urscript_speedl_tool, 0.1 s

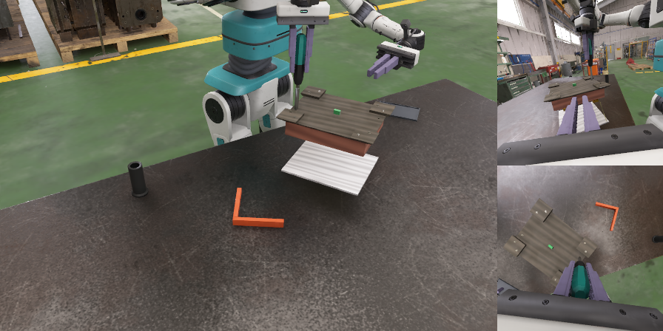R 136 486 1110, 0 100 -8, -100 0 -1, 27. L 392 579 1277, -69 14 -71, -72 0 69, 13. Base. Camera 802, 0 59 81, 100 0 0

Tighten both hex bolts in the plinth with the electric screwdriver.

speedl(in_tool([0.000, -0.001, 0.000, -0.12, 0.00, 1.39]), a=5) # right
rq_move(255) # right
speedl(in_tool([0.000, 0.000, 0.000, 0.00, 0.00, 0.00]), a=5) # left
rq_move(230) # left
set_base([0.000, 0.000, 0.00])
